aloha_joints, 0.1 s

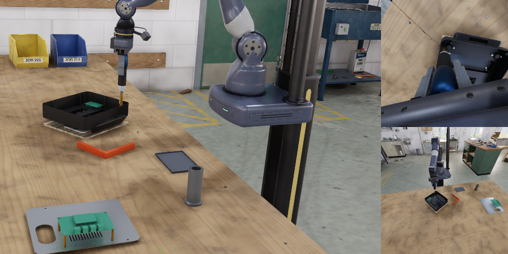R joints 18 34 89 0 55 10, 487 -139 197, 2 -1 -100, 47 88 0, 35. Torso joints 519. Base. Camera 1029 1664 664, -39 -86 -33, -92 39 8
[0.313, 0.600, 1.561, -0.003, 0.959, 0.177, 0.31, 0.519, 0.000, 0.000, 0.000]

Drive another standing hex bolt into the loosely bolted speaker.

[0.312, 0.606, 1.565, -0.004, 0.951, 0.178, 0.00, 0.519, 0.000, 0.000, 0.000]
